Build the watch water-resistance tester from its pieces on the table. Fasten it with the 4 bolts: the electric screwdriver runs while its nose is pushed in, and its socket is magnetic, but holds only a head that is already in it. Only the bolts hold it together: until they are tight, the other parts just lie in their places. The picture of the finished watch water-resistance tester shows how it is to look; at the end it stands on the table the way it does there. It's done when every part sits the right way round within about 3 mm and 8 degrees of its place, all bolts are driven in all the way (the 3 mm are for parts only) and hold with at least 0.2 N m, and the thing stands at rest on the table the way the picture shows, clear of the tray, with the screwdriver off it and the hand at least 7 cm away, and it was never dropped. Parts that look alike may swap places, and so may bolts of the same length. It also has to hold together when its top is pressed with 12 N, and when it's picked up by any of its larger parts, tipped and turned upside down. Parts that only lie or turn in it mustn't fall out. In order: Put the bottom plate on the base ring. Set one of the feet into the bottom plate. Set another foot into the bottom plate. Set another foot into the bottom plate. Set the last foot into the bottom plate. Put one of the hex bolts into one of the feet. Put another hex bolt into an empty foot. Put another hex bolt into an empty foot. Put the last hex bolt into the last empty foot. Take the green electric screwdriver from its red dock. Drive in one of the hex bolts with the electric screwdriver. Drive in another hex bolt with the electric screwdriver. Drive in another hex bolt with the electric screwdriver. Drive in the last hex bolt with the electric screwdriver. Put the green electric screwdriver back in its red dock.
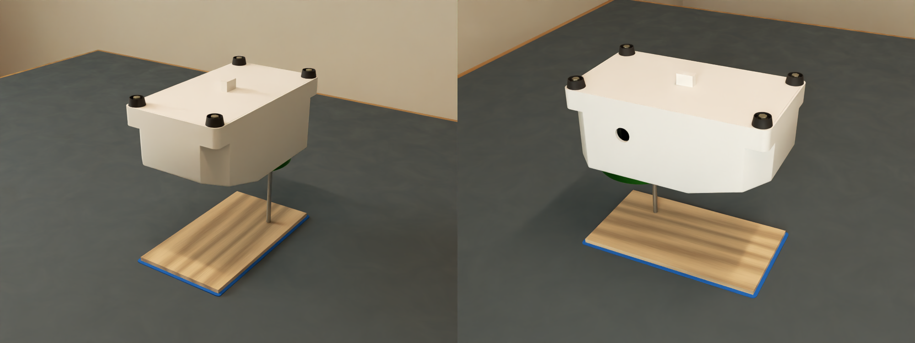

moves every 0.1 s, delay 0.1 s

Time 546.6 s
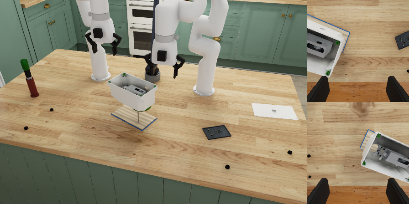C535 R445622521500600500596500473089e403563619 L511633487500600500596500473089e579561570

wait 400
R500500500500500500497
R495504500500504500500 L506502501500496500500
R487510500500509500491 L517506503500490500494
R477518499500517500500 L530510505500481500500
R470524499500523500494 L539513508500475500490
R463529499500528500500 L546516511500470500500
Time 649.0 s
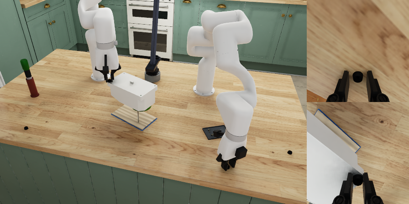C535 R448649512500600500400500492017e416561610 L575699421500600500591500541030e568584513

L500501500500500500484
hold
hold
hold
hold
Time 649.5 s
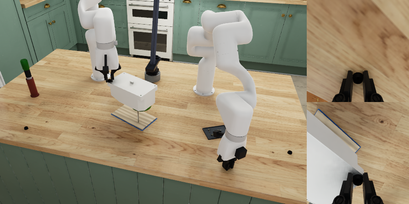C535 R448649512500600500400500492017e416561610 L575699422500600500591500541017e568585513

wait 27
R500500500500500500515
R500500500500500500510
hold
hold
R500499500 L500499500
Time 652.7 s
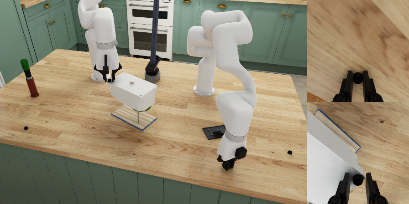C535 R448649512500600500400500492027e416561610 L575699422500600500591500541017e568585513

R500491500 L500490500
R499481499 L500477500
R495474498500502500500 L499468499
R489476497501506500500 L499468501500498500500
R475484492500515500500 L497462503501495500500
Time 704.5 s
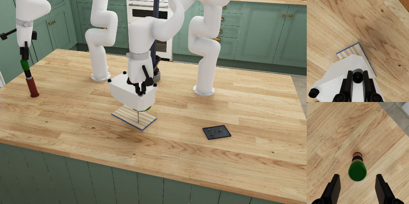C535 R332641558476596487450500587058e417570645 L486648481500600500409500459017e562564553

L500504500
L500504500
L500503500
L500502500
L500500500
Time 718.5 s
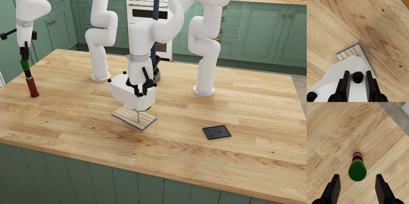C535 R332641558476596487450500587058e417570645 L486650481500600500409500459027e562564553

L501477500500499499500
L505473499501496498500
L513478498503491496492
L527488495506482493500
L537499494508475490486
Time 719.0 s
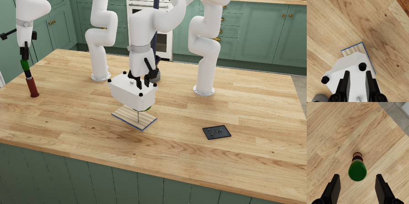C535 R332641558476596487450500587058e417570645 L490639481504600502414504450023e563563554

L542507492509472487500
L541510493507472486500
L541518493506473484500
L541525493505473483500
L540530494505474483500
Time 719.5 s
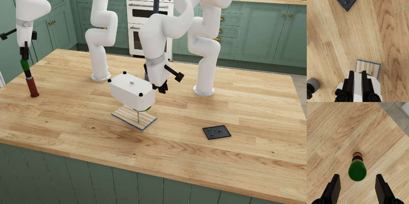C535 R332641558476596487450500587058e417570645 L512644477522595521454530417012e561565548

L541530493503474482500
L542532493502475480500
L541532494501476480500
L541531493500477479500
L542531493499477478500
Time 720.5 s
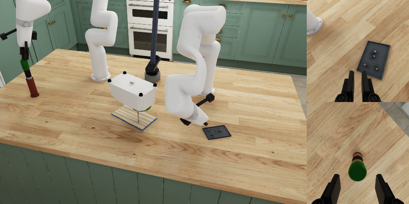C535 R332641558476596487450500587058e417570645 L557678469553565554558519421012e550581523

L528531495496489481500
L516528497497494488500
L506520499499498496500
L500510499
hold
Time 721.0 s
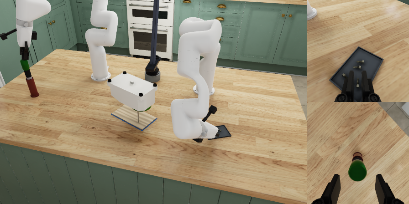C535 R332641558476596487450500587058e417570645 L567692467559554560571500430012e545594512

hold
hold
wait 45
L500502500
L500504500
L499506500
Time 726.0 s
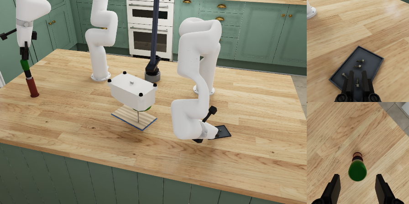C535 R332641558476596487450500587058e417570645 L567692467559554560571500430012e545594512

L499505499500501499500
L499505499
L499505500
L500505500
L500505500
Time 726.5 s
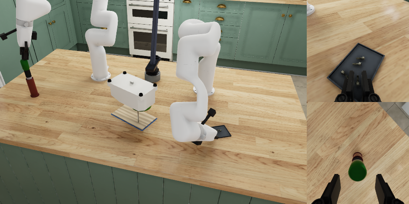C535 R332641558476596487450500587058e417570645 L567695467560554559570500429012e544596511

L500505500
L500504500
L500500500
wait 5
L500500500500500500488
hold
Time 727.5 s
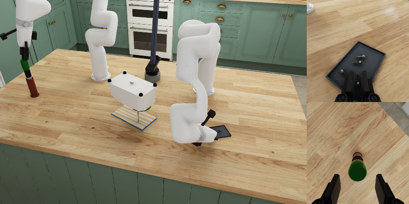C535 R332641558476596487450500587058e417570645 L567697467560554559570500429012e544597511

hold
hold
hold
hold
hold
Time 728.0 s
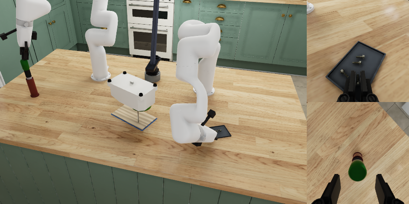C535 R332641558476596487450500587058e417570645 L567697467560554559570500429007e544597511

hold
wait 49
L500497500
L500489500
L499481500499500501500
L496475502499501503500
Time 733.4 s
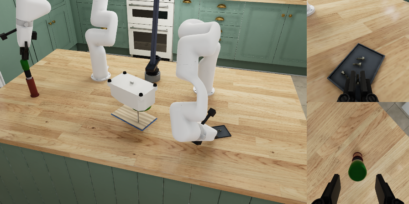C535 R332641558476596487450500587058e417570645 L567694467560554559570500429007e544596512

L490473506501504507500
L478471511501508515500
L467469517500512521500
L461469519499515524500
L460470521499517525500
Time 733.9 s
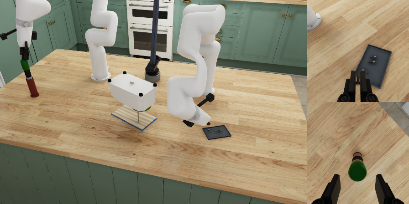C535 R332641558476596487450500587058e417570645 L556678473552568551557516420007e549580524

L461469520498518524500
L461469520498518523500
L460469521497520522500
L461468520495520521500
L461468520495520520500
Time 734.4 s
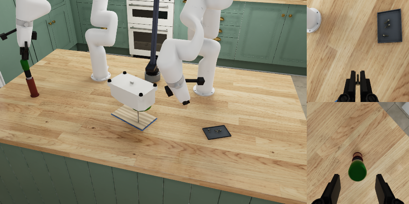C535 R332641558476596486450500587058e417570645 L534661484533589532514529405007e562565547

L460467519494521519500
L461469520492522517500
L460469520491522517500
L461469519490523516500
L468477516491519512500
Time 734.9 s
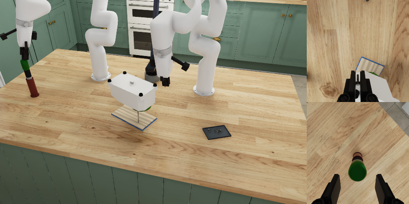C535 R332641558476596487450500587058e417570645 L512644495510599509466512407007e576561566

L477490512494513508500
L488503507497507505500
L495505503
L498500500499501501500
hold
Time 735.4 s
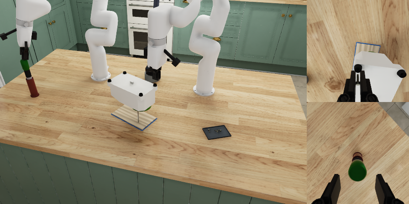C535 R332641558476596487450500587058e417570645 L503641500499600500450500414007e581562572

hold
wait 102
L500501500
L500502500
L500504500
L500505500
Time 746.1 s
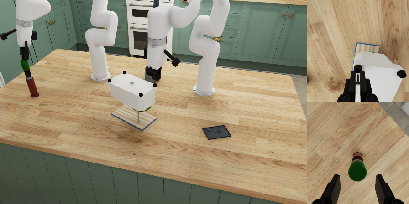C535 R332641558476596487450500587058e417570645 L504641500500600500450500414007e581562572

L500505500
L500504500
L500504500
L500504500
L500504500
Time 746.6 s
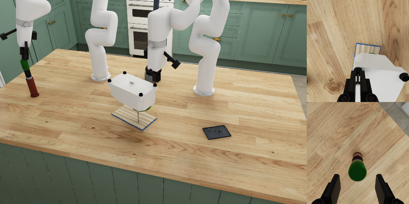C535 R332641558476596487450500587058e417570645 L504644500499600500450500414007e581562572

L500504500
L500503500
L500502500
hold
L500501500
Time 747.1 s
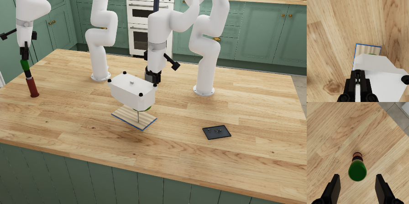C535 R332641558476596487450500587058e417570645 L504645500499600500450500414007e580562572

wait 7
L499501500
hold
L500502501
hold
hold
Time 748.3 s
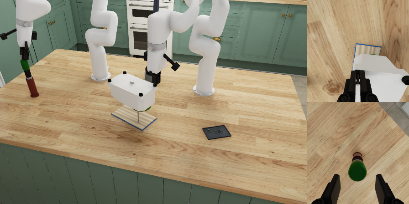C535 R332641558476596487450500587058e417570645 L503646500499600500450500414007e580562571

L499501500
hold
L499501500
L500502500501500501500
L500502500501500502500
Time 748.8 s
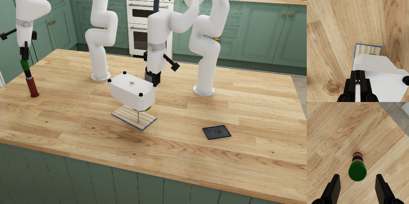C535 R332641558476596487450500587058e417570645 L503646500500600500450500414007e580562571

L501502500502500503500
L501502500502500504500
L501502500503500504500
L501501499503500504500
L502502499503500505500
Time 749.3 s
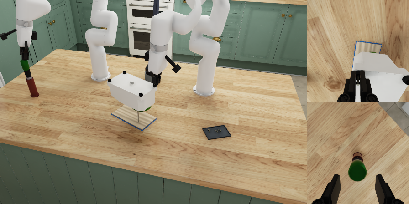C535 R332641558476596487450500587058e417570645 L503646500494600504449500414007e581562572

L502501499503500505500
L502501499503499505500
L502501499503499505500
L502501499504500506500
L501501499504500506500
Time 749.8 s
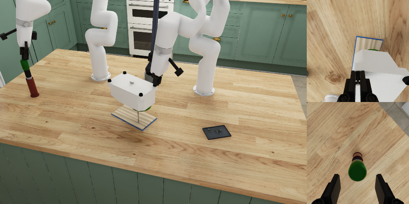C535 R332641558476596487450500587058e417570645 L504647500484598510450501413007e582562572

L501501499503500505500
L501502499503500505500
L501502499504500506500
L502503499504500505500
L501503500503500505500
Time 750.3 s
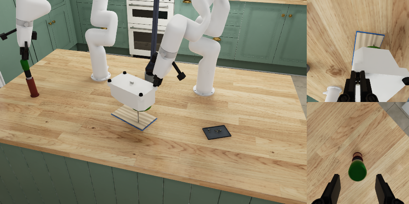C535 R332641558476596487450500587058e417570645 L505648499474595516450501414007e583562571

L501502500502500504500
L501502500502500503500
L500501500501500502500
L500502500
L500502500
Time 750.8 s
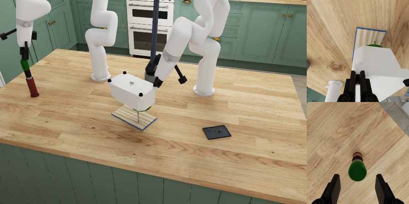C535 R332641558476596487450500587058e417570645 L505649499468593520449502414007e583562571

hold
L500502499
hold
L501502499
L501501500
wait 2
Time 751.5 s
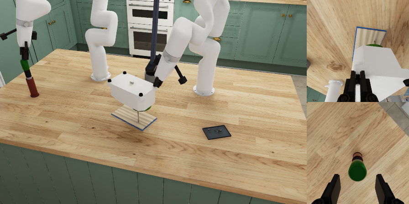C535 R332641558476596487450500587058e417570645 L505649499468592521449502414007e583562571

L501501501
L501502500
hold
hold
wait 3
Le481499510
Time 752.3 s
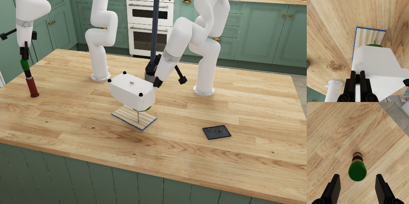C535 R332641558476596487450500587058e417570645 L505649499467592520449501414007e583562571

hold
L500502500
hold
hold
hold
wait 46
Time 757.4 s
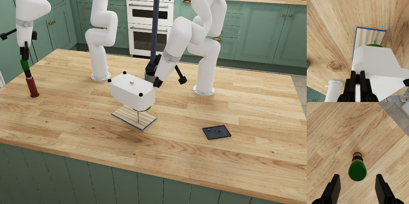C535 R332641558476596487450500587058e417570645 L505649499468592521449501414007e579562574

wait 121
L501502500500500499514
L501502500500500499509
hold
hold
L499498500
L499491500
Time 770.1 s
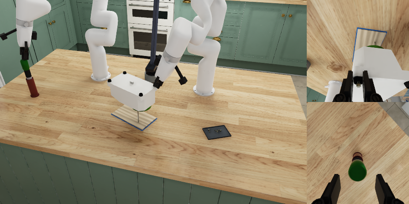C535 R332641558476596487450500587058e417570645 L506650499468593521450502414016e579562573

L500484499
L505483498498502498500
L512489496496505494500
L521503493491510489500
L531518490488514485500
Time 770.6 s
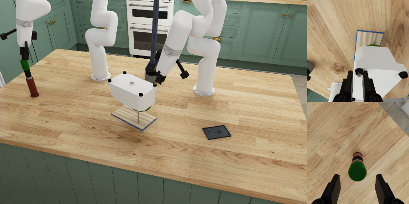C535 R332641558476596487450500587058e417570645 L509643497475595517445500416016e580562575

L536527489485516482500
L538528487483517482500
L537529488482518482500
L539530487481517483500
L536528489481517485500
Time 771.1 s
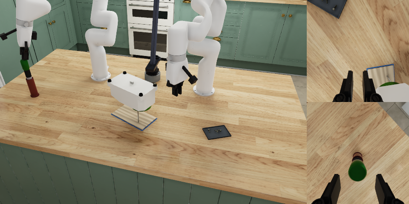C535 R332641558476596486450500587058e417570645 L528658491507599491422500437016e580563580

L534525489481515487500
L529523491482514489500
L526520493484512491500
L523518493486511492500
L520516494487510493496
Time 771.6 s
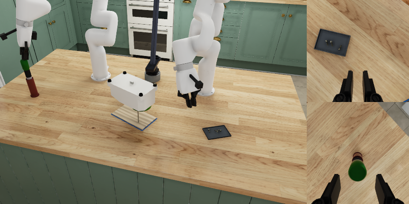C535 R332641558476596486450500587058e417570645 L545670485521588457409501459016e579565588

L517514495488509494500
L516512495490508496500
L514511496491507497506e469502496
L512511498492506497514
L512511498494506497500e483498483
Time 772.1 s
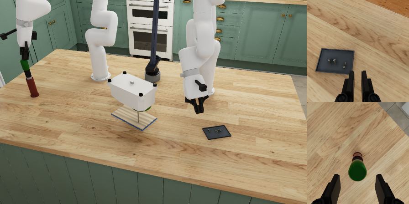C535 R332641558476596486450500587058e417570645 L553676482520576438404503473012e565566590

L513510496494505497500
L513511495493505496500
L512510494492505496489
L513513495491506496500
L513514495490506497500
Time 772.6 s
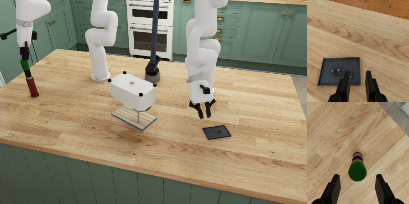C535 R332641558476596487450500587058e417570645 L560682480517566426402505482026e565563579

L512515496491506497500
L510516496492505497500
L507517498494503498500
L504515499496501499500
L502510500
